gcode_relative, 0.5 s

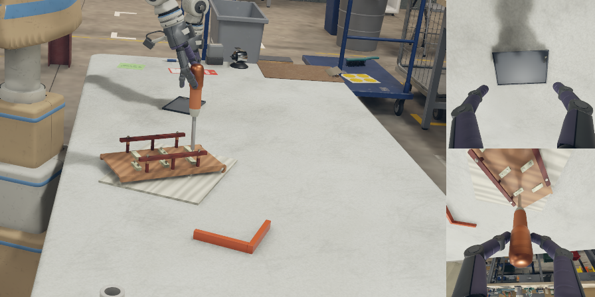R 541 -111 242, 43 7 -90, -13 99 2, 29, tips 0 -23 145, 0 22 146. L 377 386 97, 0 0 -100, 6 100 0, 114, tips 0 65 146, 0 -65 147. Base. Camera 1030 -1779 739, -22 91 -36, 96 27 9

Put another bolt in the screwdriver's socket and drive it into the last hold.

T1 G91 G1 X-6.5 Y2.5 Z-5.3 A0.0 B0.0 C0.0 S14.0
T2 G91 G1 X0.0 Y0.0 Z0.0 A0.0 B0.0 C0.0 S114.3
